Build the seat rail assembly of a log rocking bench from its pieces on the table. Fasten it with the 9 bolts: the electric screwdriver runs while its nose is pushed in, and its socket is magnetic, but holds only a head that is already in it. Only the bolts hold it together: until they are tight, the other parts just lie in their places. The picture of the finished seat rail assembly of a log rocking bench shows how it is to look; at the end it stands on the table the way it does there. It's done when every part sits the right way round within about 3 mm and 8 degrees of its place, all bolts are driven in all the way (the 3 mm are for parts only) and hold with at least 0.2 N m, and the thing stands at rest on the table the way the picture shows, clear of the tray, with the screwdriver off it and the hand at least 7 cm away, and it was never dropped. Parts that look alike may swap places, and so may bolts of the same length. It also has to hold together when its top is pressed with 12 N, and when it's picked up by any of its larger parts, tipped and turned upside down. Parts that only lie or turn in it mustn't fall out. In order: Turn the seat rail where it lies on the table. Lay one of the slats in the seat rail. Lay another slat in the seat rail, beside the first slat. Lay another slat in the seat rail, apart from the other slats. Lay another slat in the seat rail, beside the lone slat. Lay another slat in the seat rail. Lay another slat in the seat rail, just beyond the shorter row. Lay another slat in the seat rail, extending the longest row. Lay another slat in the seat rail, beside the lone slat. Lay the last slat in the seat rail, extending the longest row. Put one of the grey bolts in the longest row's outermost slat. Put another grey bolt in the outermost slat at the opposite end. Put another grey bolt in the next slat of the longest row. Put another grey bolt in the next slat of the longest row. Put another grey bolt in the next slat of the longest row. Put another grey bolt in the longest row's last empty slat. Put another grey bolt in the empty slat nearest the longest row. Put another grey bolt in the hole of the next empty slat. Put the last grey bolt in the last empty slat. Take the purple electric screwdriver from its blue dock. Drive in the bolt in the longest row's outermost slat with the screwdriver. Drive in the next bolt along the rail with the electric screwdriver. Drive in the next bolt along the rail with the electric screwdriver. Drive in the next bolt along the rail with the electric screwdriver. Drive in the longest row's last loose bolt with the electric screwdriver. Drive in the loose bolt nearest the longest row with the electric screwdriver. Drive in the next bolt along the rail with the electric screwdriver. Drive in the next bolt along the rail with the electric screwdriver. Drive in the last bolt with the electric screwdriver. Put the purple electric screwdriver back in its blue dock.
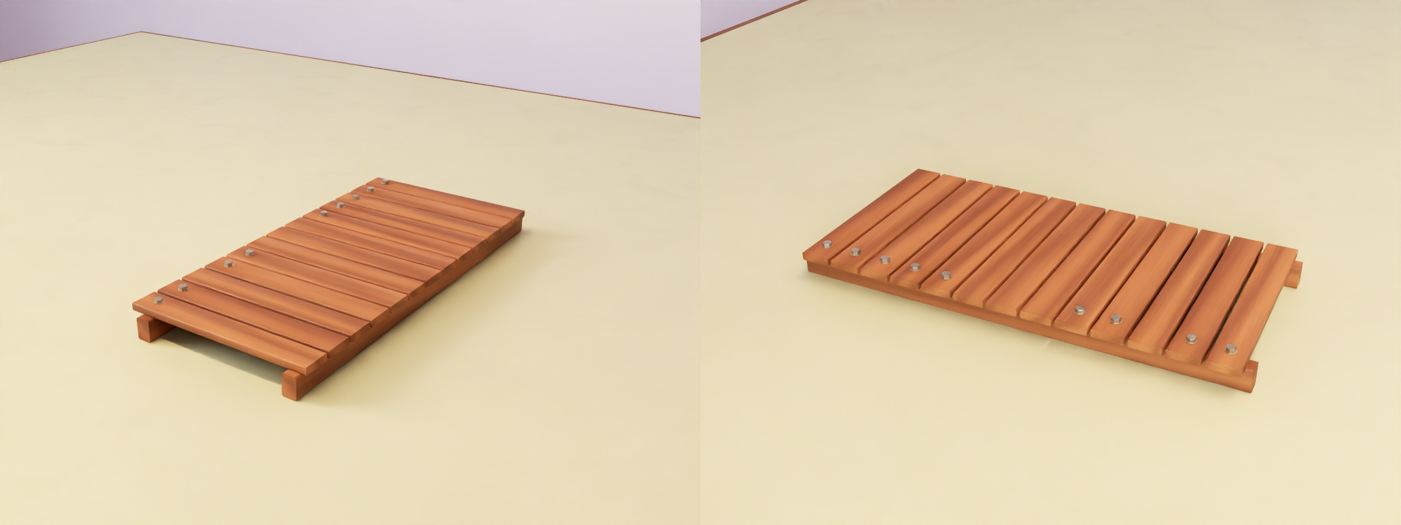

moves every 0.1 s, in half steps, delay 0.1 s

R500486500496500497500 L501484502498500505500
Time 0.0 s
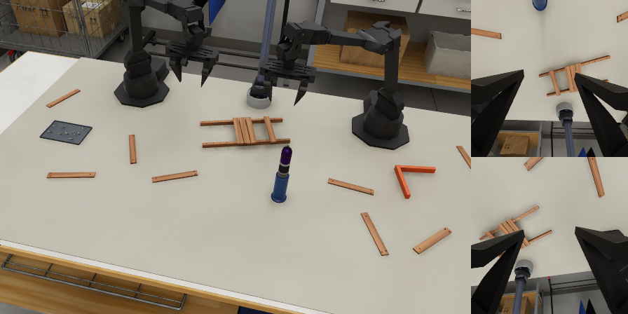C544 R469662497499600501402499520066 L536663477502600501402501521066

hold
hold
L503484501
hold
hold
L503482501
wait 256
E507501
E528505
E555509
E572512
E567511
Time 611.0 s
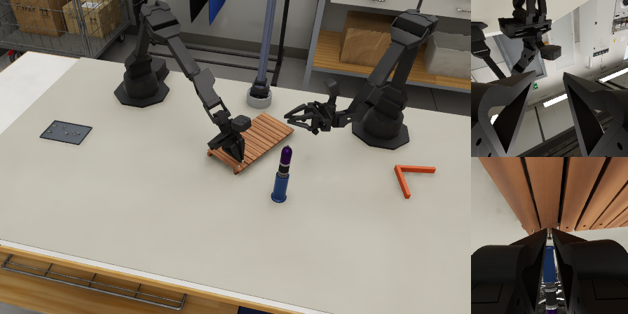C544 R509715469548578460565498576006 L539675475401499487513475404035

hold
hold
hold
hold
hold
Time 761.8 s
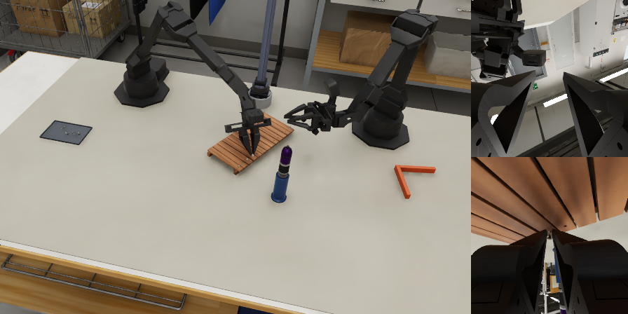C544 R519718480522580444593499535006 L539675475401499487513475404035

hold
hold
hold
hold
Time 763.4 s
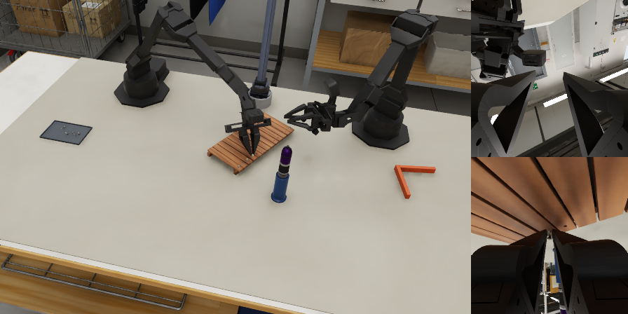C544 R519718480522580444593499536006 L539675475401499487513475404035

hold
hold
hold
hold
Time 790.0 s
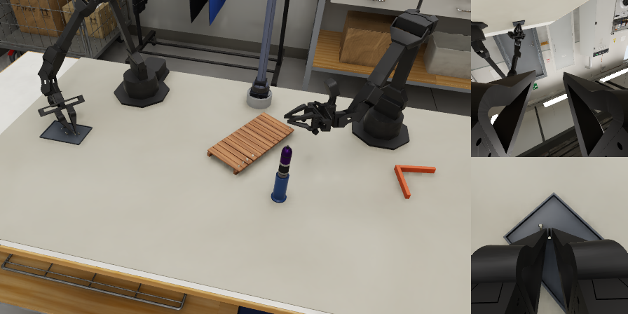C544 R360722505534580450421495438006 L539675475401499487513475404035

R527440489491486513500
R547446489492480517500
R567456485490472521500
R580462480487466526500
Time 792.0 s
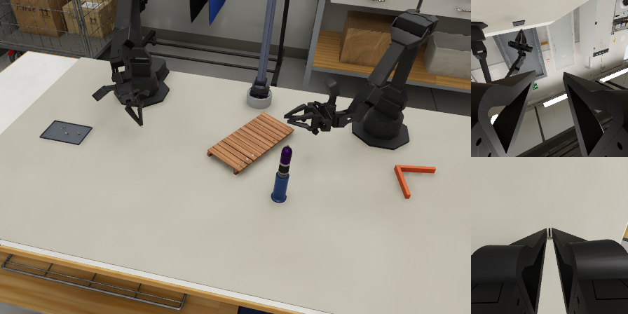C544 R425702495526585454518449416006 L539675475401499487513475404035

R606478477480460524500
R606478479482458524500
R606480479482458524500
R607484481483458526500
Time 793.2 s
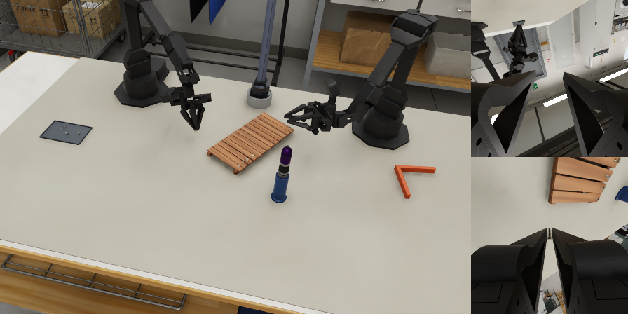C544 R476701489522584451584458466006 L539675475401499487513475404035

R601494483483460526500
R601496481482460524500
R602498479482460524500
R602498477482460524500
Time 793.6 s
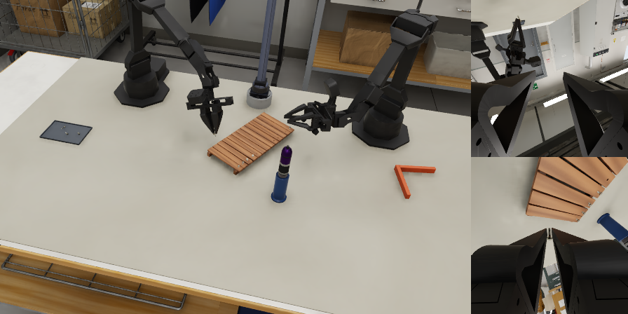C544 R491703487521583449595470490006 L539675475401499487513475404035

R602496477482462524500
R602496479482462522500
R603496483482462522500
R603498487482462522500
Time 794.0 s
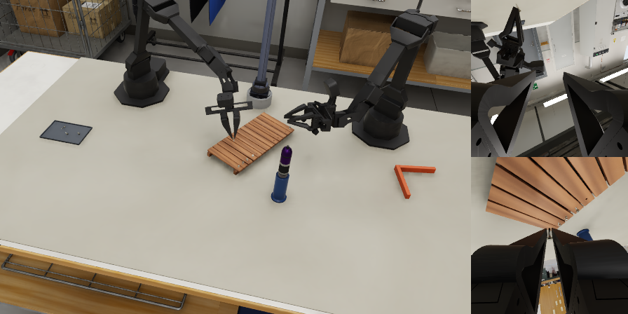C544 R506705484520582447598484513006 L539675475401499487513475404035

R597504490484464522500
R590508493486468518500
R572512493487476513500
R552512495489482507500
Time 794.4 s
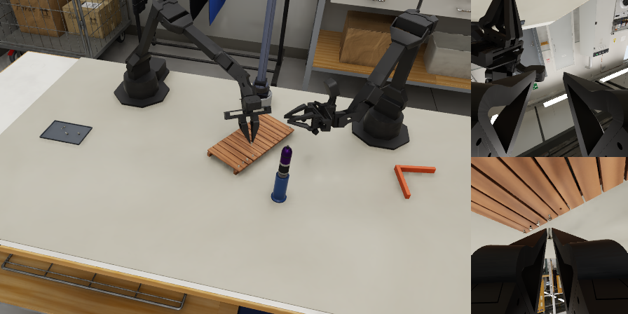C544 R520709483520581445595498532006 L539675475401499487513475404035

R530514497492490503500
R516510498496496500500
R510502497498498498500
hold
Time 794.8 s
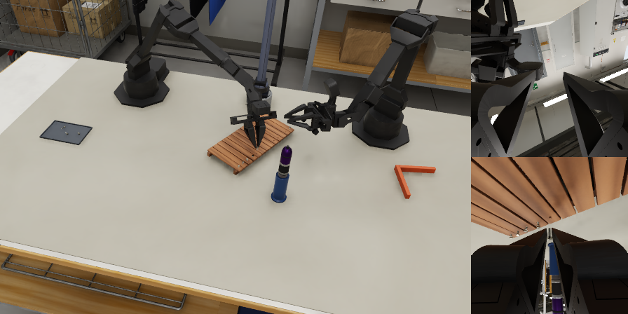C544 R522713483519581444594502535006 L539675475401499487513475404035

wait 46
R508486499
R506488499
R504492502498500498500
R502496504
R503498506
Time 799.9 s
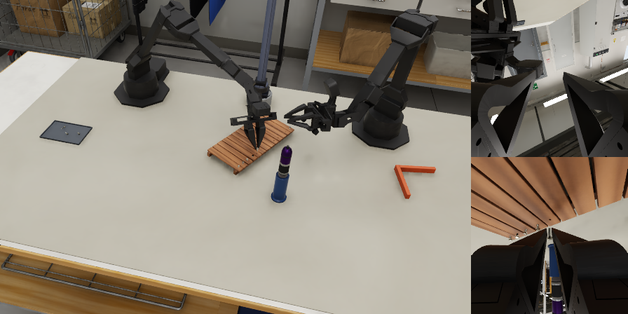C544 R522714483520581444594501535006 L539675475401499487513475404035

R505500506498498500500
R507498505
R506500503
R506500503
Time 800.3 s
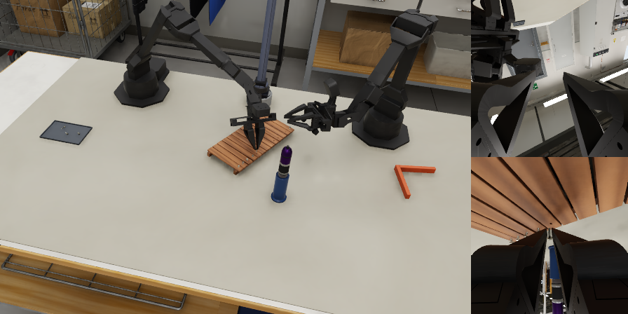C544 R522715484519581444594502535006 L539675475401499487513475404035

R506502503
R506502503
R506500501
R506500501
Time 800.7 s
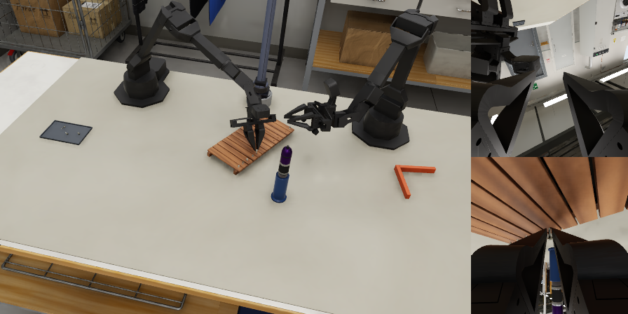C544 R522717484519581444594502535006 L539675475401499487513475404035

hold
hold
hold
hold
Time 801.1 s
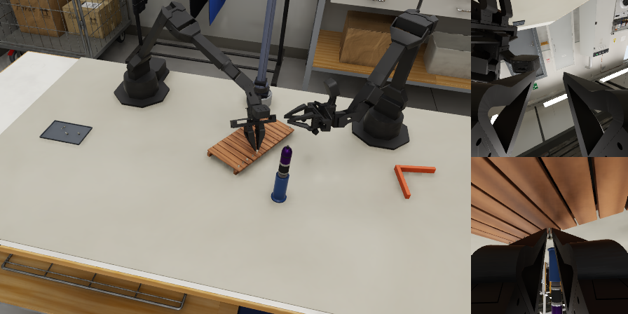C544 R522717484519581444594502535006 L539675475401499487513475404035

hold
hold
hold
hold
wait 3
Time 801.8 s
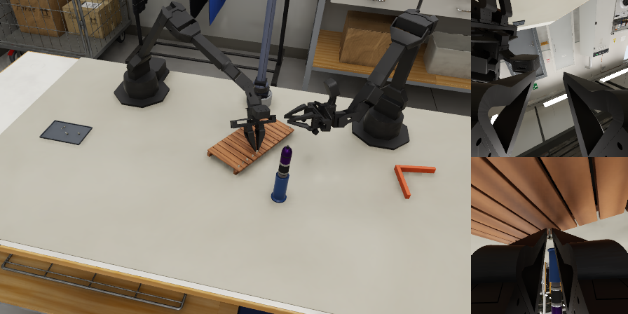C544 R522717484519581444594502535006 L539675475401499487513475404035

hold
hold
hold
hold
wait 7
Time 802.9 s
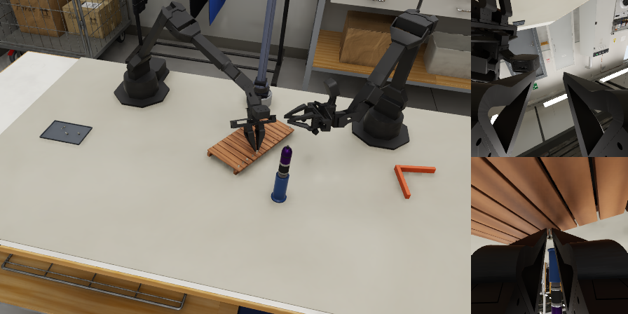C544 R522717484519581444594502535006 L539675475401499487513475404035

hold
hold
hold
hold
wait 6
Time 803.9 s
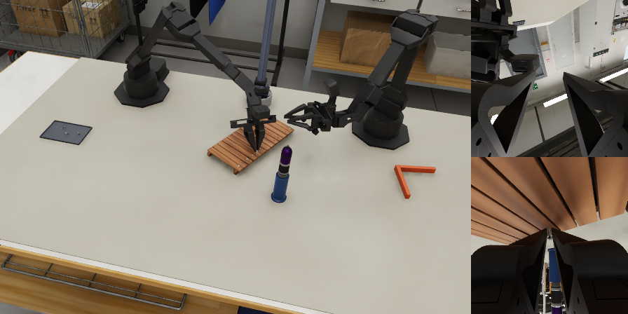C544 R522717484519581444594502535006 L539675475401499487513475404035

hold
hold
hold
hold
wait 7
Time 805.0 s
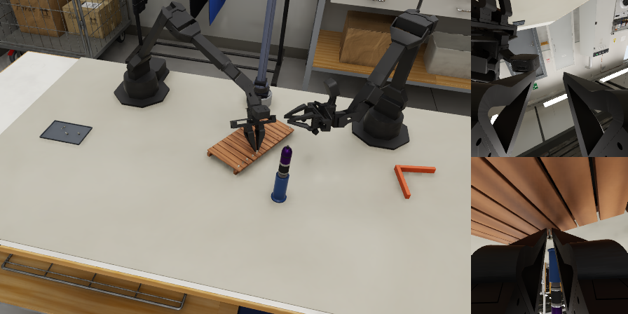C544 R522717484519581444594502535006 L539675475401499487513475404035

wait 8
R504494502
hold
R502496502
hold
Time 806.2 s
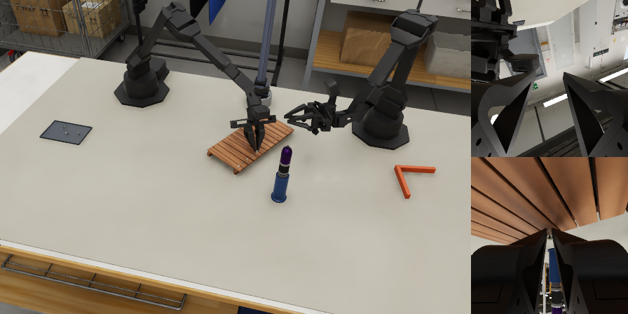C544 R522717484519581444594502535006 L539675475401499487513475404035

hold
hold
hold
hold
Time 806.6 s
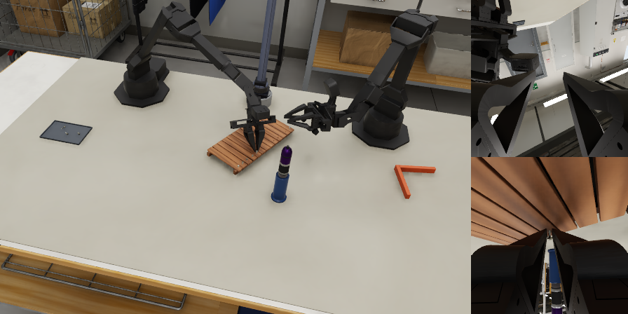C544 R522718484519581444594502535006 L539675475401499487513475404035

hold
hold
hold
hold
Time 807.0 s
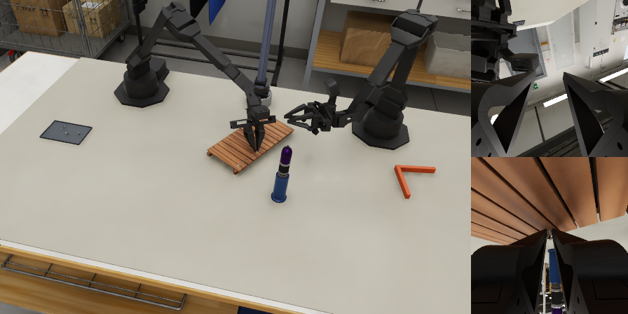C544 R522718484519581444594502535006 L539675475401499487513475404035

hold
hold
hold
hold
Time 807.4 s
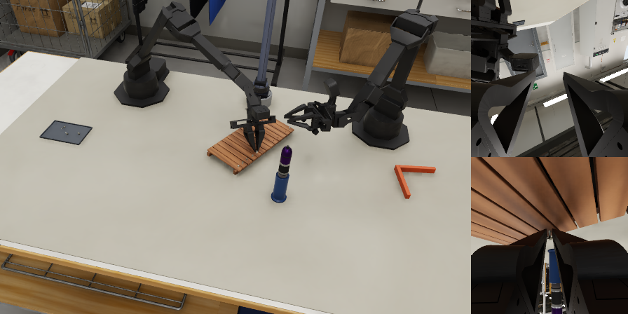C544 R522718484519581444594502535006 L539675475401499487513475404035

hold
hold
hold
hold
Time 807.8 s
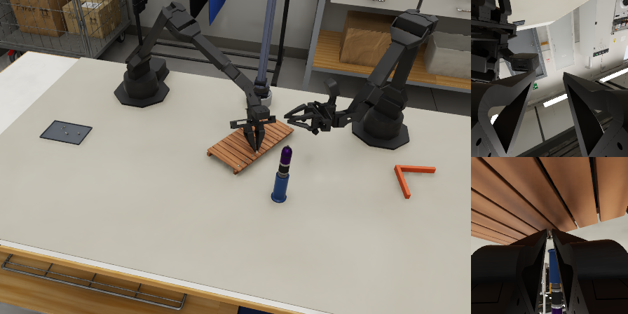C544 R522718484519581444594502535006 L539675475401499487513475404035

hold
hold
hold
hold
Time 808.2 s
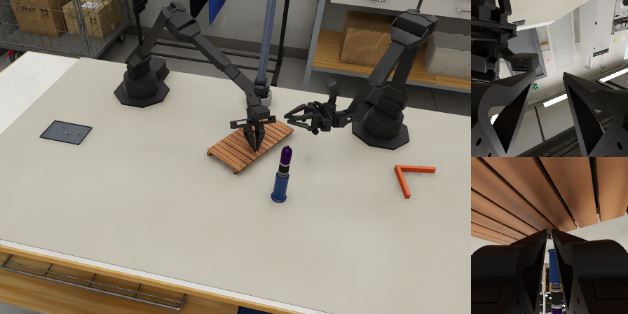C544 R522718484519581444593502535006 L539675475401499487513475404035

hold
hold
hold
hold
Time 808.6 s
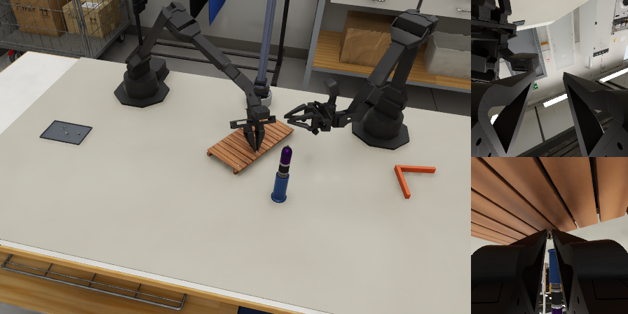C544 R522718484519581444593502535006 L539675475401499487513475404035

hold
hold
hold
hold
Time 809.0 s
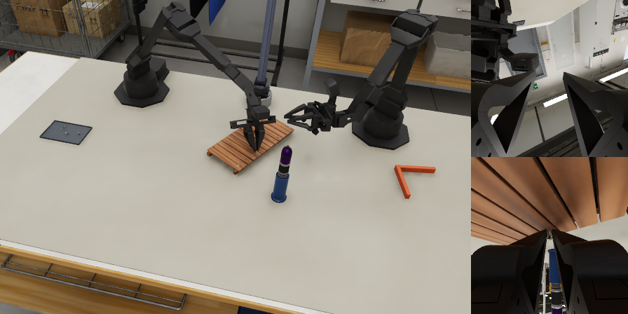C544 R522718484519581444593502535006 L539675475401499487513475404035

hold
hold
hold
hold
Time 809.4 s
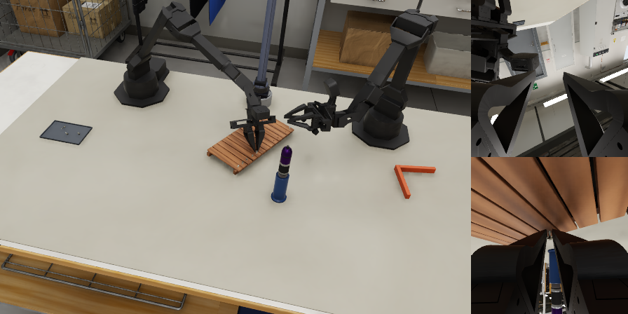C544 R522718484519581444593502535006 L539675475401499487513475404035

hold
hold
hold
hold
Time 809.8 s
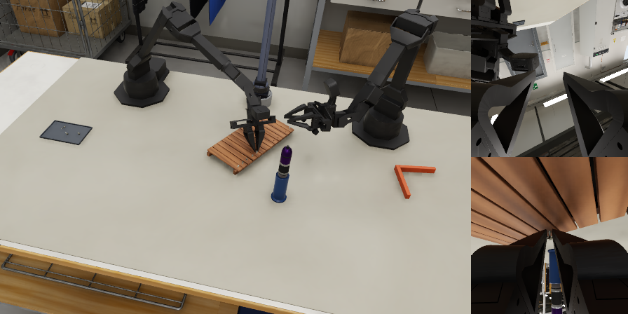C544 R522718484519581444593502535006 L539675475401499487513475404035

hold
hold
hold
hold
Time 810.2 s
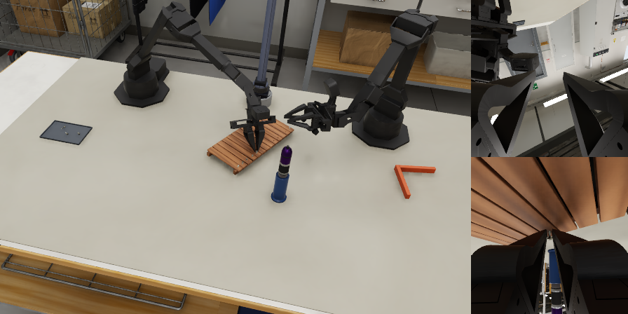C544 R522718484519581444593502535006 L539675475401499487513475404035

hold
hold
hold
hold
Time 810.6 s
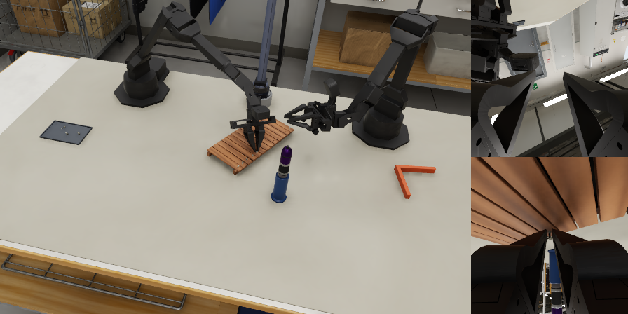C544 R522718484519581444593502535006 L539675475401499487513475404035

hold
hold
hold
hold
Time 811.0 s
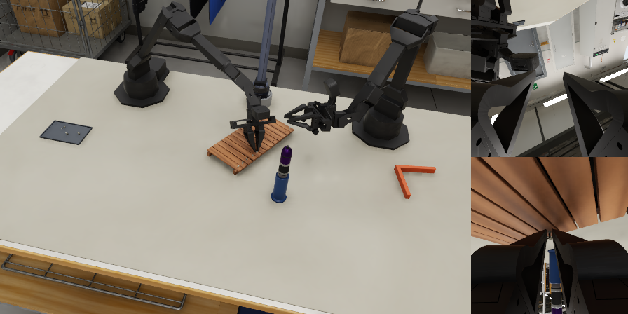C544 R522718484519581444593502535006 L539675475401499487513475404035

hold
hold
hold
R504492502498500498500
hold
